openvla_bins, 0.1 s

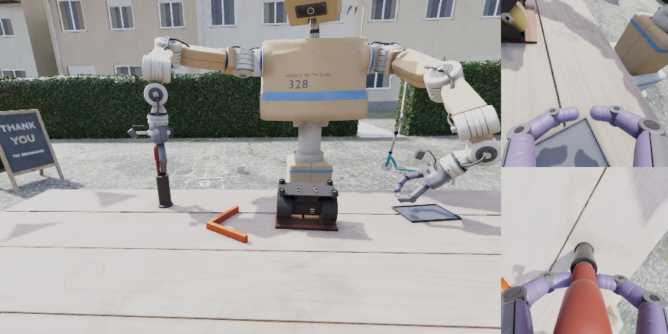R -283 12 846, -2 96 27, -42 -25 87, 23, tips 0 -21 130, 0 19 129. L 434 81 795, -60 52 61, 34 -52 78, 12, tips 0 15 130, 0 -14 130. Base. Camera 366, -2 -96 -28

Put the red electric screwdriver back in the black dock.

128 128 128 128 128 128 16 128 128 128 128 128 128 128 128 128 128 128 128 25 128 128 128 128 128 128 128 128 128
